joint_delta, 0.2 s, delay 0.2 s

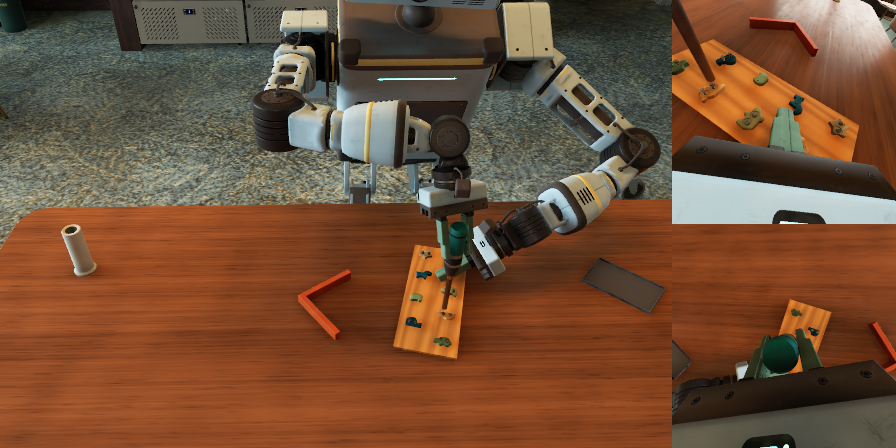R joints 122 11 -90 92 -109 81 -113, 560 35 194, 40 11 -91, 26 -97 0, 33. L joints 78 48 -81 110 -86 25 -43, 446 47 22, 16 -85 -50, -98 -17 -1, 0. Torso joints 385. Base. Camera 1350 -199 893, -78 1 -63, 2 100 0

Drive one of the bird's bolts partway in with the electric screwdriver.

R491500494494491491497467 L500495490490488507510500 B500500500
